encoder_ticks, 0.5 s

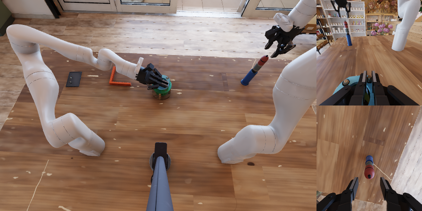R joints -1 26 32 84 -14 74 -41, 501 -502 267, 0 0 -100, 97 26 0, 50. L joints -35 81 -66 119 -12 16 113, 379 3 126, -16 -93 -34, -98 17 -1, 11. Camera -97 3 806, 45 2 -89, 5 -100 0
2040,2345,2412,3000,1887,2893,1583,50,1651,2970,1293,3404,1908,2236,3330,11

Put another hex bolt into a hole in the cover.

2040,2345,2412,3000,1887,2893,1583,50,1650,2977,1295,3405,1912,2231,3334,26
